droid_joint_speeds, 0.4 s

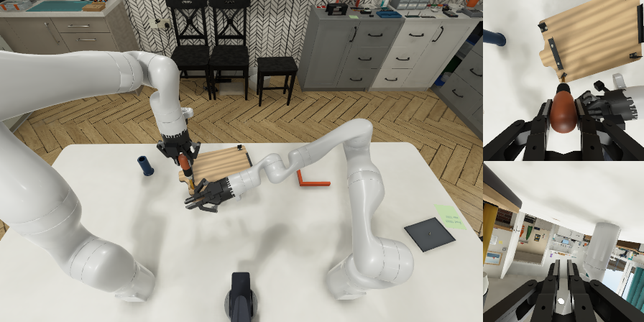R joints 167 -92 106 120 -59 -1 -4, 286 165 904, -30 93 -23, -89 -36 -29, 11. L joints 19 9 -6 106 1 65 -21, 379 186 1024, 0 0 -100, -7 -100 0, 34. Camera -84 -1 1581, 63 -1 -77, -1 -100 0

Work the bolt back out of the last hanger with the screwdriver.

[0.00, 0.00, 0.00, 0.00, 0.00, 0.00, 0.00, 0.87, 0.00, 0.00, 0.00, 0.00, 0.00, 0.00, 0.00, 1.00]
